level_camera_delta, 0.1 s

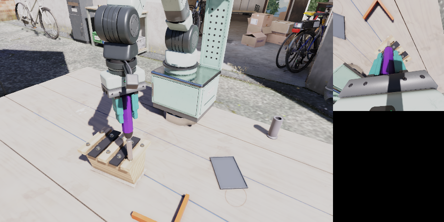R -97 308 466, 0 100 -1, -84 0 -55, 29. Camera 596, 1 53 85, 100 -2 0

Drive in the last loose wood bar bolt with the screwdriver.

R499501501500500500489
